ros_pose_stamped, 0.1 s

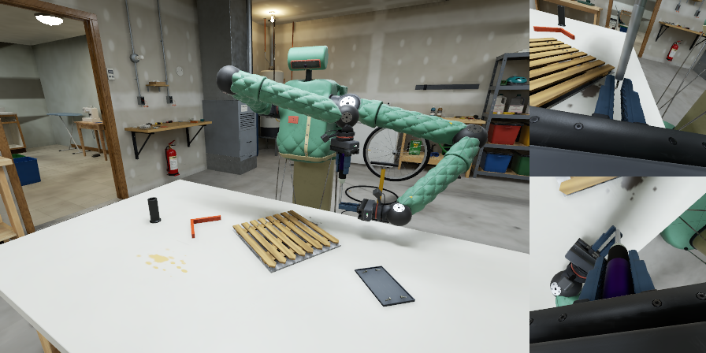R 528 335 250, -1 1 -100, -56 -83 0, 30. L 526 348 96, -2 -100 -5, -100 2 0, 10. Base. Camera 1536 539 539, -83 -46 -31, -48 88 0
right_pose: {position: {x: 0.5277, y: 0.3349, z: 0.2496}, orientation: {x: -0.956, y: 0.293, z: 0.005, w: 0.003}}
right_gripper: {position: 0.0297}
left_pose: {position: {x: 0.5259, y: 0.3478, z: 0.0963}, orientation: {x: 0.508, y: -0.518, z: 0.482, w: 0.491}}
left_gripper: {position: 0.0104}
base: {forward: 0.0000, left: 0.0000, turn_left: 0.000}

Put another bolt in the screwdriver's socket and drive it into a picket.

right_pose: {position: {x: 0.5299, y: 0.3317, z: 0.2670}, orientation: {x: -0.956, y: 0.293, z: 0.008, w: 0.002}}
right_gripper: {position: 0.0194}
left_pose: {position: {x: 0.5280, y: 0.3587, z: 0.0949}, orientation: {x: 0.514, y: -0.521, z: 0.476, w: 0.488}}
left_gripper: {position: 0.0087}
base: {forward: 0.0000, left: -0.0001, turn_left: 0.000}
